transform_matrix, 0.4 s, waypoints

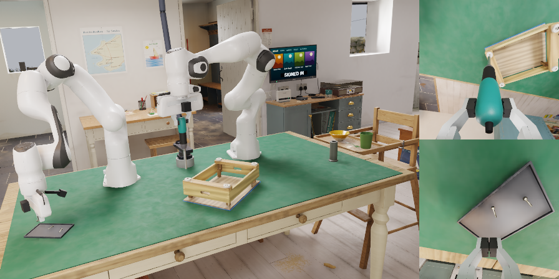R 390 -718 55, 0 1 -100, 95 31 1, 2. L 430 -142 349, 0 0 -100, -24 97 0, 35. Camera 1746 -580 650, -89 37 -27, 40 91 -6
right matrix: -0.308 0.951 0.005 0.390 0.951 0.308 0.014 -0.718 0.012 0.009 -1.000 0.055; gripper: 0.002
left matrix: -0.971 -0.240 0.002 0.430 -0.240 0.971 0.004 -0.142 -0.003 0.003 -1.000 0.349; gripper: 0.035

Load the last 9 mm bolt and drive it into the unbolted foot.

right matrix: 0.178 0.984 -0.001 0.388 0.964 -0.174 0.203 -0.652 0.200 -0.037 -0.979 0.085; gripper: 0.000
left matrix: -0.807 -0.590 0.006 0.401 -0.590 0.807 0.007 -0.191 -0.008 0.002 -1.000 0.415; gripper: 0.025
